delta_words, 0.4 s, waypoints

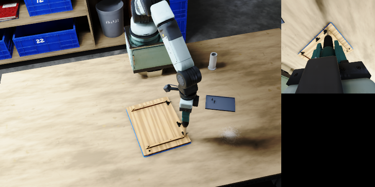R 133 1003 845, 0 100 0, -25 0 -97, 36. Camera 1173, -5 71 70, 100 6 0

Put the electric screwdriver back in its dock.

R right 1 up 5 away 1 tipaway 0 close 10
